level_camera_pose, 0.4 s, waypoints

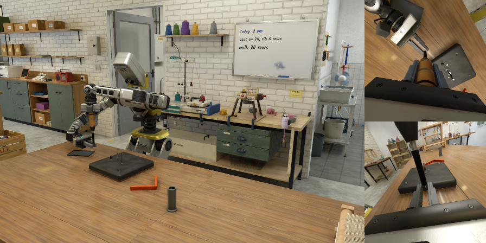R -545 567 1704, 83 14 -54, -54 0 -84, 14. L -538 427 1700, 0 100 0, 100 0 2, 35. Base. Camera 666, 0 24 97, 100 0 0
R364642676583514446446500416014 L365607675500600500600500502035 B500500500

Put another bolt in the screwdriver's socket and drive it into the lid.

R362642677583514447446499416014 L369601674500600500600500503025
